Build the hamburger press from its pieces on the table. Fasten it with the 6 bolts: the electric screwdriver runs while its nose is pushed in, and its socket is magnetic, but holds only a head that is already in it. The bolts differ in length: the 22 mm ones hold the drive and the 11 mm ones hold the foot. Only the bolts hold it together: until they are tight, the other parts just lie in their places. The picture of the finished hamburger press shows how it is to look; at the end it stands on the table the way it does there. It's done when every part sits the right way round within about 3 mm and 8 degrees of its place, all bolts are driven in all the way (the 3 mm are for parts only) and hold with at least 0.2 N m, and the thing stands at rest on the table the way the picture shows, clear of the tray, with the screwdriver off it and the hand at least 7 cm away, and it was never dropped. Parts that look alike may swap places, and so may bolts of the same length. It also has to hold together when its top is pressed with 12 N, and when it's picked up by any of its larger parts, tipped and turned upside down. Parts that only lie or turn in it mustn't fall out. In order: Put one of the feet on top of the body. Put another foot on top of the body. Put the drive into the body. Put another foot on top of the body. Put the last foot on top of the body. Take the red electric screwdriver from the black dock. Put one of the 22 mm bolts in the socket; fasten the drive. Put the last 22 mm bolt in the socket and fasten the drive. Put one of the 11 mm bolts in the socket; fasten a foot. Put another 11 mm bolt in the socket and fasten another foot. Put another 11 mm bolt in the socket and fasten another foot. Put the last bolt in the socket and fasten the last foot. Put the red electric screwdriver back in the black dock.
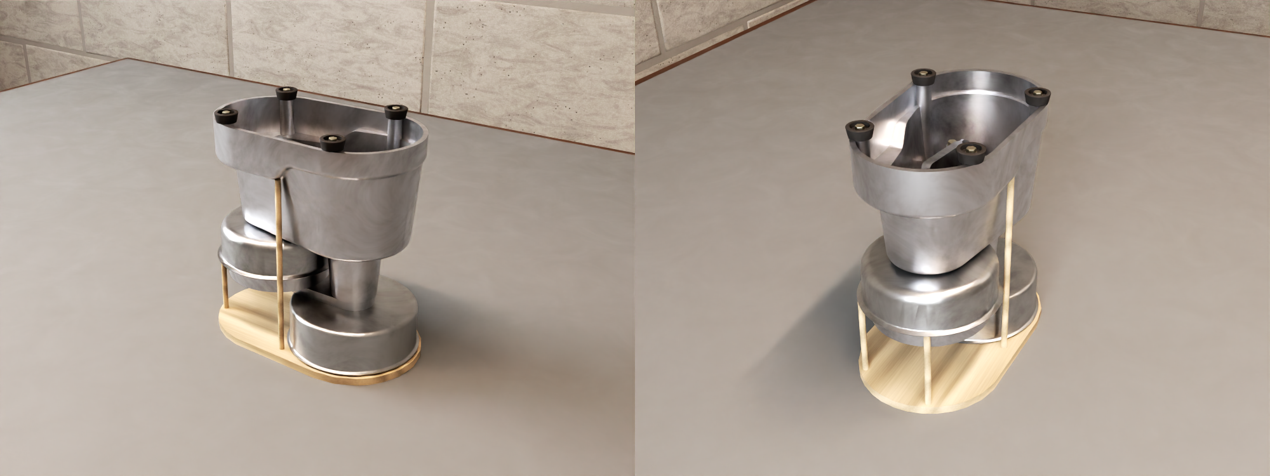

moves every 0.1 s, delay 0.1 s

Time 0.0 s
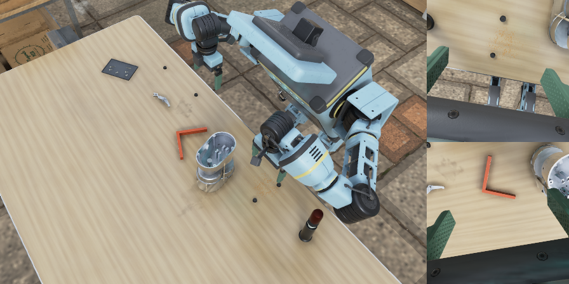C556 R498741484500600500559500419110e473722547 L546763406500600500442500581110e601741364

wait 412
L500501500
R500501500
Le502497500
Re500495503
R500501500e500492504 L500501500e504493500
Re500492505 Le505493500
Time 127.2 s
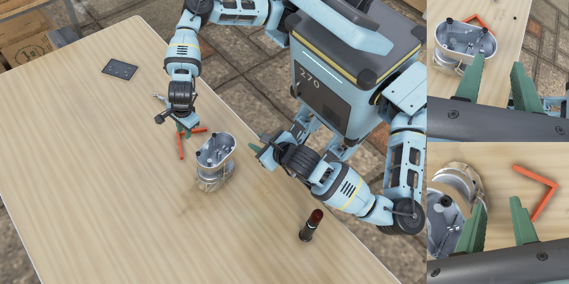C556 R475773449499600498428500570028e488697523 L532737418454557569570475567032e623736354

B503468500
B503466501
B504465501
B504464500
B504463500
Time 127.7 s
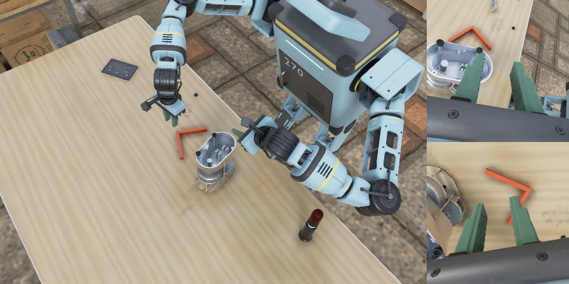C556 R462773463499600498428500569028e475697537 L519737432454557569570475567032e611736368

B504462500
B504461500
B504461500
B504461500
B504461500
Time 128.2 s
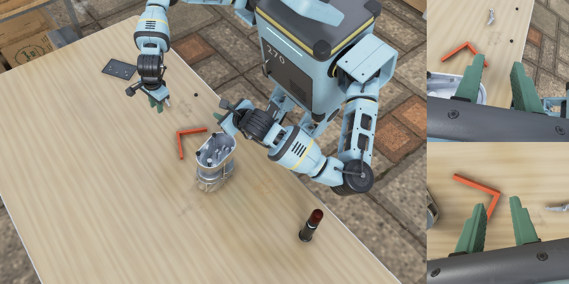C556 R448773479499600498428500569028e461697553 L505737448454557569570475567032e597736384

B504461500
B504462500
B504462500
B504463500
B504464500
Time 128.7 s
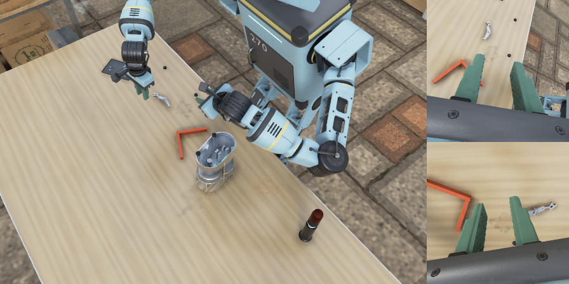C556 R434773495499600498428500569028e447697569 L491737464454557569570475567032e582736400

B503465500
B503467501
B503468501
B503470500
B503472500
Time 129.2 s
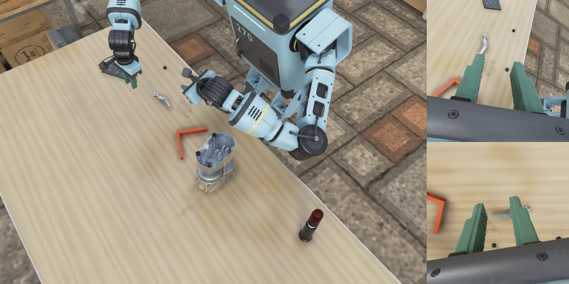C556 R423773507499600498428500569028e437697580 L480737476454557569570475567032e573736411

B503474500
B503476500
B502479500
B502481500
B502483500
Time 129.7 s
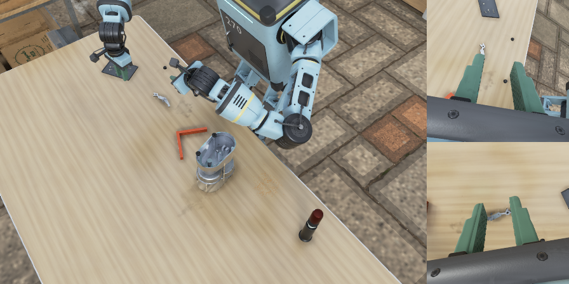C556 R413773518499600498428500569028e426697592 L470737487454557569570475567032e562736423

B501486500
B501489500
B501491500
B501494500
hold
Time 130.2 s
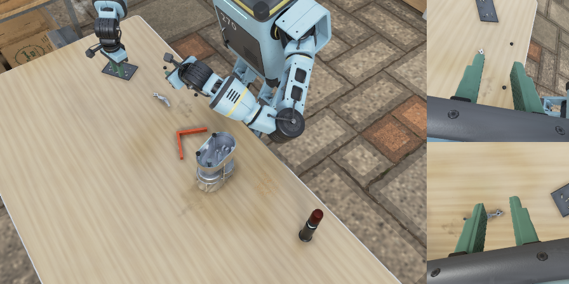C556 R409773523499600498428500569028e422697596 L466737491454557569570475567032e558736428

hold
R501499499
hold
hold
hold
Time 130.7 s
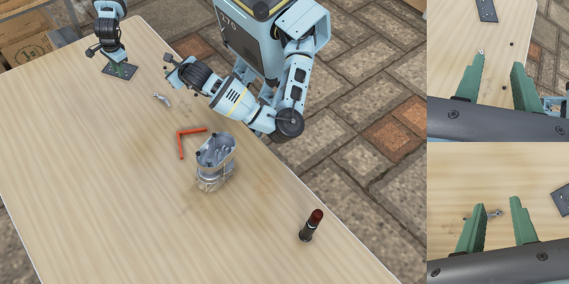C556 R409773522499600498428500569028e422697596 L466737491454557569570475567032e558736428

hold
hold
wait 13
R502503501500503500506
R507508503499507500500
R514517507498515499500
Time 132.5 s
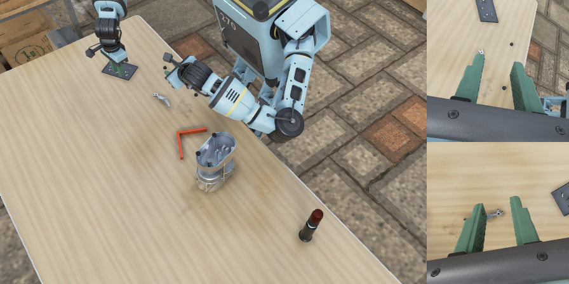C556 R411775523499600498432501573034e422698597 L466737491454557569570475567032e558736428

R522527511497524498500
R528533514497531497500
R531535515497534497500
R532536516497535496500
R533537516497536495500e498512507
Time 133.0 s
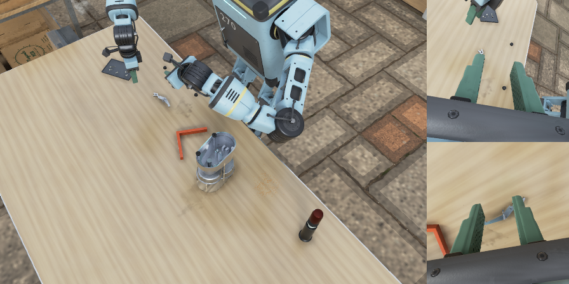C556 R426792530501600492482508598034e420704603 L466737491454557569570475567032e558736428

R532537515497535495500
R531536515497534495500e498529511
R528533514498530495500
R521526511498524496500
R515517507499517497500
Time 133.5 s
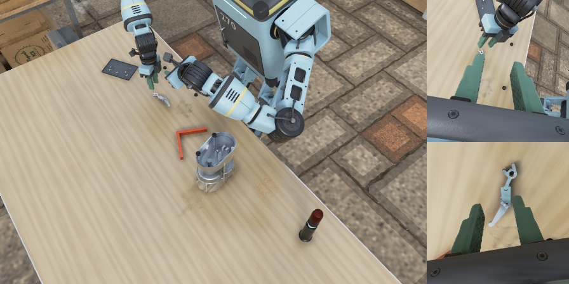C556 R440809537503599487536511593034e420714607 L466737491454557569570475567032e558735428

R509510504500510498500e500513505
R504504501500505499500
hold
R500500500
hold
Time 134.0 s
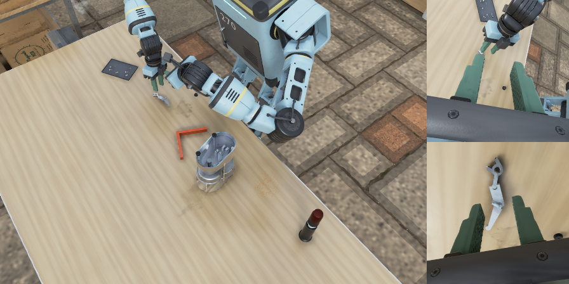C556 R444813538504599486548511587034e420719609 L466737491454557569570475567032e558735428

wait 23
R500503500
R500510498500500501500
R501518495
R501524494500499501500
R501524494
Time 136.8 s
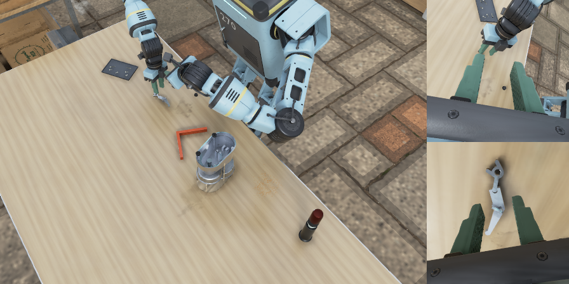C556 R444819537503599486548511587034e420724605 L466737491454557569570475567032e558736428

R501519496e503519496
R500514497
R500510499e502512500
R500506499
hold
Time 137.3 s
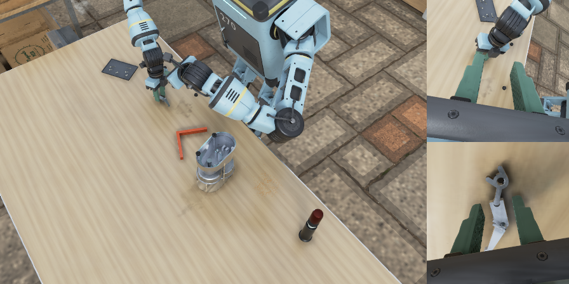C556 R444828535503599486547511587034e421731604 L466737491454557569570475567032e558736428

hold
R500500499500500500466
R500500500
hold
hold
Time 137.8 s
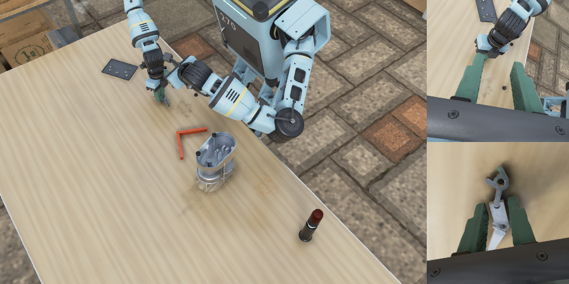C556 R444828535503599486547511587015e421732604 L466737491454557569570475567032e558736428

hold
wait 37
R500499500 L500500500500500500494
R500492500 L500499500500498498500
R500482499 L500499501500496494500
R500468499 L499497502501492489500
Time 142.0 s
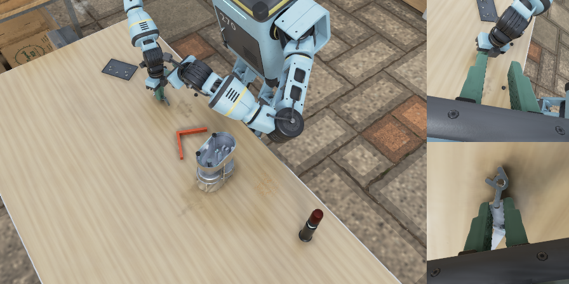C556 R444826535503599486547511587015e421731604 L466737491454558568567473569026e558735428

R501456499500501499500e496475510 L498496503501487485500
R504449496498504495500 L499495503500484482500
R508449491496507490500 L499494503500482480500
R513451485493510483500e499484516 L498494503500480480500
R516452479491514477500 L498494502500479481500
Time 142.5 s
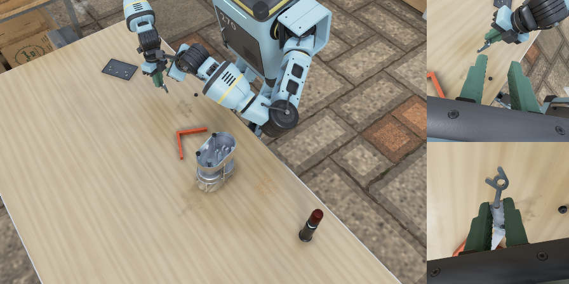C556 R448798531515597479558509581015e420718613 L465734493458573554529455584026e550724428

R518451476490516473500 L499494502500478482500
R518452476491515472500 L499494503500477484500
R518452476493514471500 L499494503499476485500
R518451475494514469500 L499493502499476485500
R517451475495513469500 L499493502499476486500e486474508
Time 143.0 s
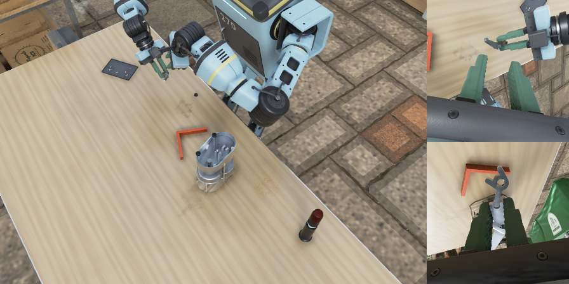C556 R457771518552573455577483562015e420719618 L465730494463586535476455586026e541712431

R516451476496511469500 L499493502498475487500
R515452477497509470500 L499492502498475489500
R514458480499507472500 L499494502498477491500
R512465484499505477500 L499495502498480493500
R508475489499503484500 L499496502498484495500
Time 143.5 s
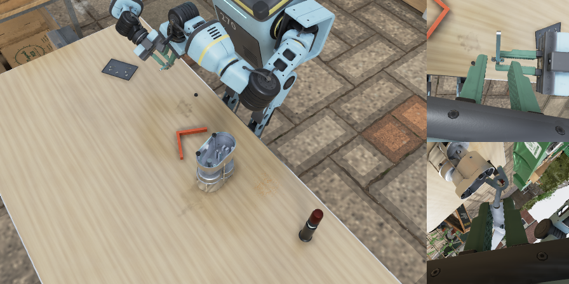C556 R465747506573537443568447551015e421725615 L464727495470594517434467567026e534700436

R504486494499502490500 L500497501498489496500
R502494497 L500497500499493498500
R501499499500500499500
hold
L500500500500500500500
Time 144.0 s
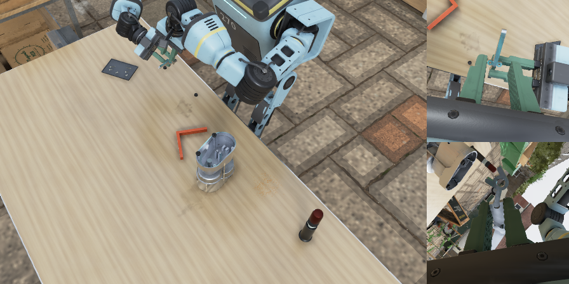C556 R466743504575530441563441550015e421726614 L464726495471595512425470559026e532698438

hold
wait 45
L500501500
L498507501
L496515502
L494521503
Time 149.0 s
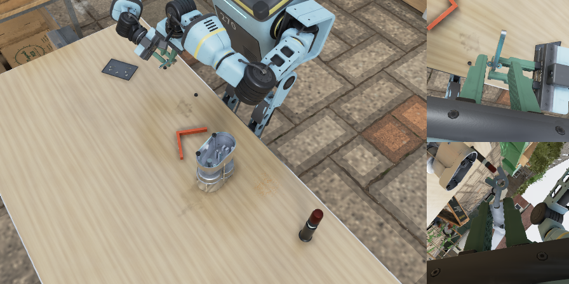C556 R466743504575530441563441550015e421726614 L463729496471595512425470559026e532699438

L493524503
L494521503
L496516502500501499500
L497509501
L498505501500500500500
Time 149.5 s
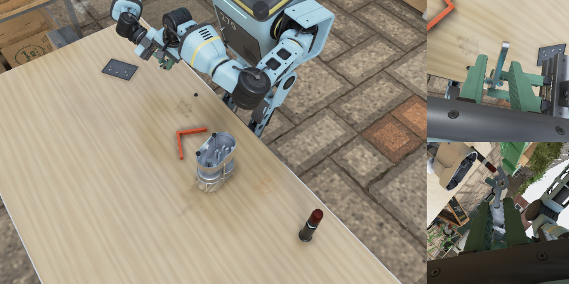C556 R466743504575530441563441550015e421726614 L460739497472595512425471560026e530704438

hold
L500501500
L500500500500500500474
hold
hold
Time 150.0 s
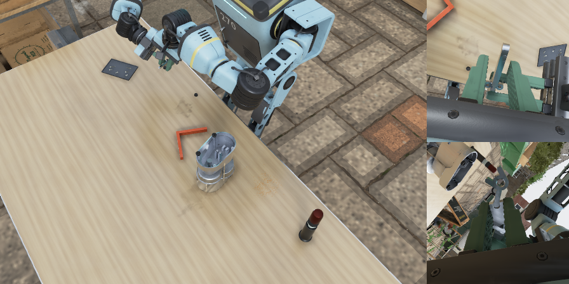C556 R466743504575530441563441550015e421726614 L460740497472595512425471560009e529705438

hold
hold
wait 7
R500500500500500500519
hold
hold
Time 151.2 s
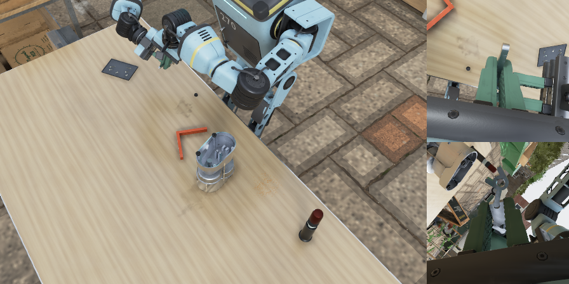C556 R466743504575530441563441550030e421726614 L460740497472595512425471560005e529705438

hold
hold
R495498504
R489495509
R482492514
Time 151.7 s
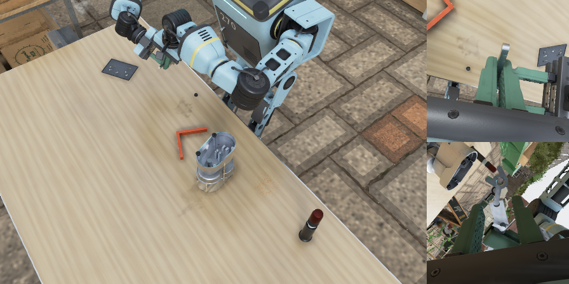C556 R464742506575530441563441550034e421726616 L460740497472595512425471560005e529705438

R478491517 L500500500
R481492514
R489495509
R494498504
hold
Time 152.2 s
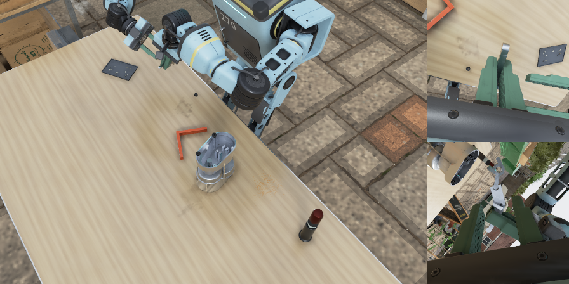C556 R456739513575530441563441550034e422724622 L460740497472595512425471560005e529705438

hold
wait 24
R500501501499499501500 L502501498
R499505505495498505500 L506503492500500499500e508498495
R498512511490496511500 L513507484499500498500
R497522521482492520500 L521512473498500496500
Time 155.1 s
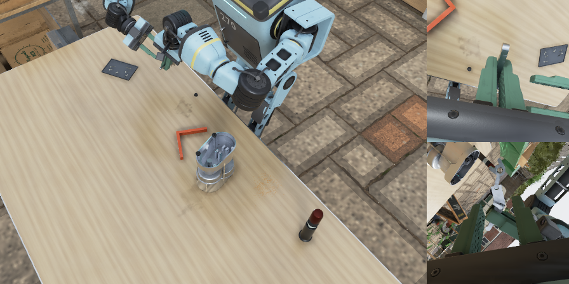C556 R455740514575531441565448555034e422726624 L462741495473596511425472560005e533705436

R496530529475488527500 L527517464498500495500
R494535533471485532500 L530517461498501495500
R493537535469483534500 L530518460498501494500
R493537536469481534500 L529518459498500494500
R494537536470480535500 L529518459497500494500e535505489
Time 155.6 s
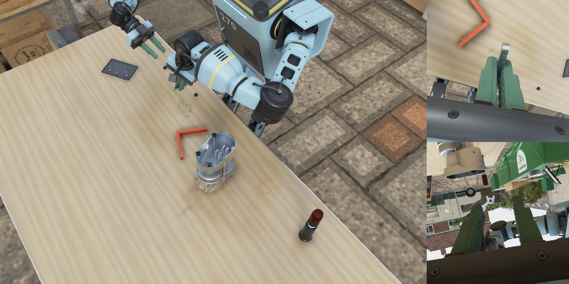C556 R453758531569542441557520580034e429732641 L476750474482598508423481561005e551711427

R494537536471479535500 L530517459497501494500
R494537536472478535500e515497529 L530517460498501494500
R494536535473478534500 L529517462498500494500
R494535534475477533500 L527516462498500495500
R494535533476476532500 L526515464498500495500
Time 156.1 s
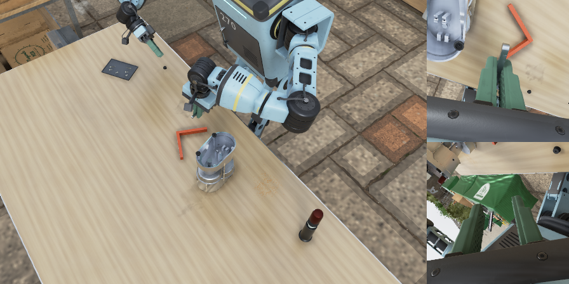C556 R450778551560555442491577563034e438732657 L492759452492600503422492563005e570714423

R493534533477476531500 L525515467498500495500
R493534533479476531500 L520512473498501496500
R493534533479475531500 L515509479498501497500
R493532532480474530500 L509505488499500498500e508498500
R493532532481473530500 L504503494
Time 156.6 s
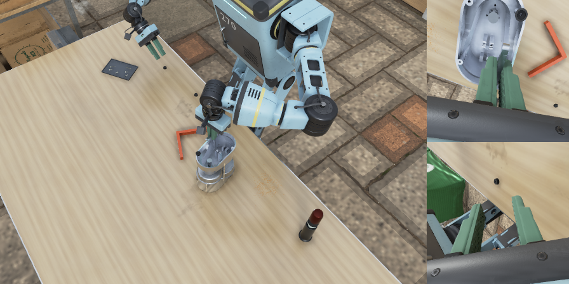C556 R446797569551564443427567510034e444728666 L503766437499600500423499564005e579716423

R493532531482473529500
R493532531483473529500
R495530528485474527500 L500500500
R496525524488478523500
R497518518491483517500
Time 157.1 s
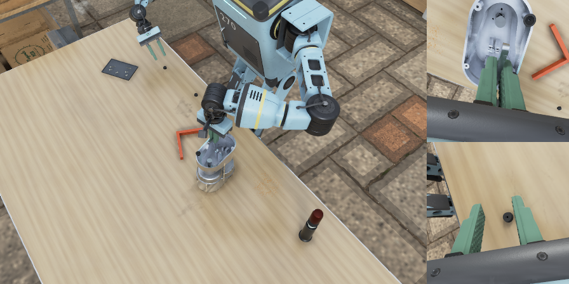C556 R443814585542572445413516454034e448726669 L504767436500600500423499563005e580716423

R498511511495489511500
R499506506498494506500
R499502502499498502500
hold
R500500500
